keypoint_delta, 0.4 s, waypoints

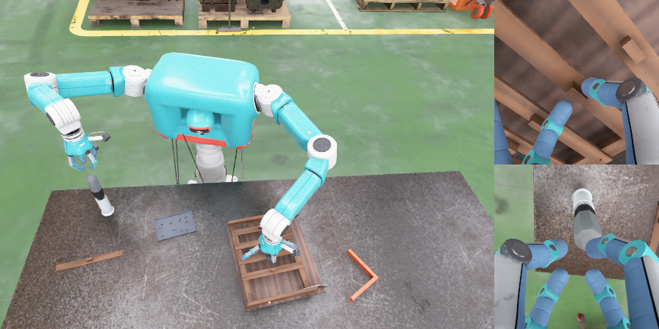R -495 834 703, 0 100 0, -53 0 -85, 26, tips 0 -20 123, 20 0 123, 0 20 123, -20 0 123. L 124 1048 498, 1 100 4, 24 4 -97, 17, tips 0 15 123, 95 0 110, 0 -15 123, -92 0 113. Base. Camera 1105, 3 76 65, 100 -4 0

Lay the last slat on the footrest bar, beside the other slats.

R500500500502500504498500496i500500500m500500500r500500500 L499473501501499502503500493t500500500i502500498m500500500r496500496 B500500500
